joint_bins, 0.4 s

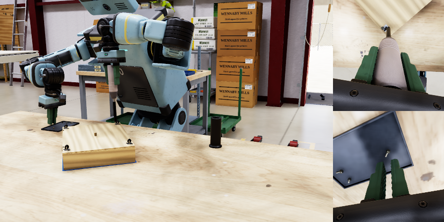R joints 97 32 -85 114 68 -101 165, 430 -143 795, 1 -18 -98, 100 9 0, 10. L joints 131 46 -84 135 105 -97 89, 349 175 988, 1 5 -100, -1 -100 -5, 33. Torso joints 379. Base. Camera 1254 1145 1168, -77 -60 -22, -61 79 -1

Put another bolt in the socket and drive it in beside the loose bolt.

128 128 128 128 128 128 128 23 126 128 127 128 126 129 128 1 128 128 128 128
